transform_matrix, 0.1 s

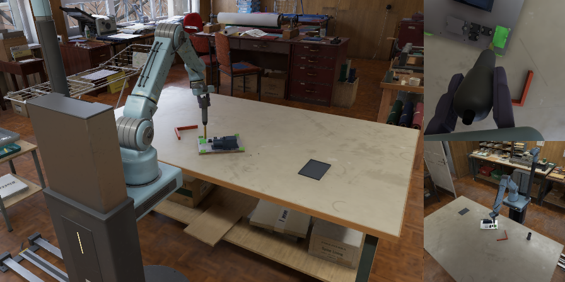R 595 74 968, -11 -23 -97, -92 40 1, 34. Base. Camera -697 -812 1543, 75 49 -44, 53 -85 -2
matrix: -0.387 -0.916 -0.110 0.595 -0.886 0.402 -0.231 0.074 0.255 0.008 -0.967 0.968; gripper: 0.034
base: 0.000 0.000 0.000

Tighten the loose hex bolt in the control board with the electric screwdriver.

matrix: -0.387 -0.916 -0.109 0.595 -0.886 0.402 -0.230 0.074 0.255 0.007 -0.967 0.966; gripper: 0.020
